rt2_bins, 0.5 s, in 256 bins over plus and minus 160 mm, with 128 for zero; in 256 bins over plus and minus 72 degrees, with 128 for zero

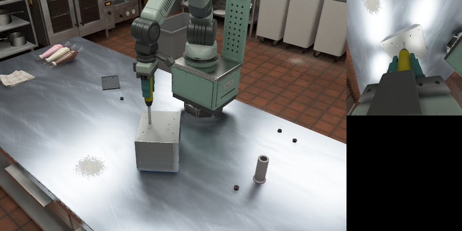R 423 53 297, 0 0 -100, -90 -44 0, 32. Camera 1136 790 892, -62 -54 -57, -66 75 0

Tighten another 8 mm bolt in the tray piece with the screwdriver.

0 128 128 127 128 128 128 255
